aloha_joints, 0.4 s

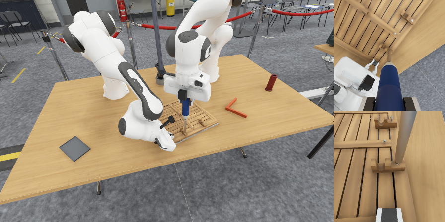R joints -5 44 25 112 58 42 41, 590 -81 793, -15 76 -63, 98 21 1, 0. L joints 10 24 28 103 -13 56 3, 588 -5 1001, 0 0 -100, 64 77 0, 33. Camera 1155 -205 1467, -74 14 -65, 23 97 -5
[0.171, 0.414, 0.486, 1.801, -0.225, 0.983, 0.052, 0.41, -0.092, 0.772, 0.429, 1.952, 1.017, 0.730, 0.713, 0.00]

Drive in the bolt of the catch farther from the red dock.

[0.174, 0.424, 0.483, 1.807, -0.231, 0.969, 0.055, 0.00, -0.088, 0.787, 0.427, 1.950, 1.017, 0.721, 0.711, 0.00]
